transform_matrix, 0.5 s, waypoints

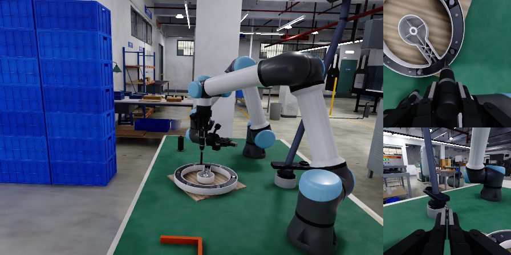R 253 -124 161, -81 59 0, 59 81 0, 2. L 416 -128 216, 0 -1 -100, 77 -64 0, 29. Camera 462 1150 542, 1 -97 -23, -100 -2 3
right matrix: 0.003 0.593 -0.805 0.253 0.001 0.805 0.593 -0.124 1.000 -0.002 0.002 0.161; gripper: 0.002
left matrix: 0.638 0.770 0.000 0.416 0.770 -0.638 -0.006 -0.128 -0.005 0.004 -1.000 0.216; gripper: 0.029

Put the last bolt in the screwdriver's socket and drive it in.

right matrix: 0.001 0.763 -0.647 0.251 -0.001 0.647 0.763 -0.127 1.000 0.000 0.002 0.135; gripper: 0.000
left matrix: 0.638 0.770 0.002 0.376 0.770 -0.638 -0.004 -0.123 -0.001 0.004 -1.000 0.289; gripper: 0.000
